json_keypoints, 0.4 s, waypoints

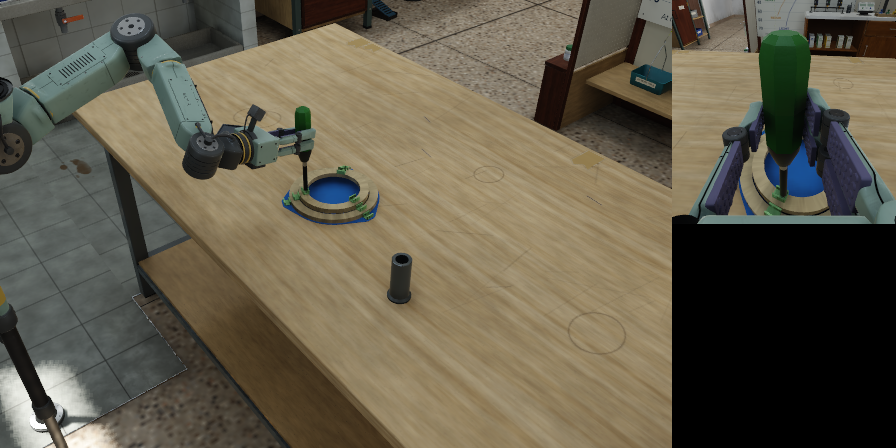R 762 -297 180, 98 5 -21, 5 -100 1, 33. Base. Camera 39 -1313 927, 49 61 -62, 78 -63 0
{"arm": {"points": [645.3, -302.7, 205.4, 761.1, -270.2, 180.0, 763.9, -323.4, 180.7]}, "base": [0.0, 0.0, 0.000]}

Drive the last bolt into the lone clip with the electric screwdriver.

{"arm": {"points": [644.5, -302.1, 202.3, 760.7, -276.3, 177.3, 762.8, -316.0, 177.8]}, "base": [0.1, 0.0, 0.000]}
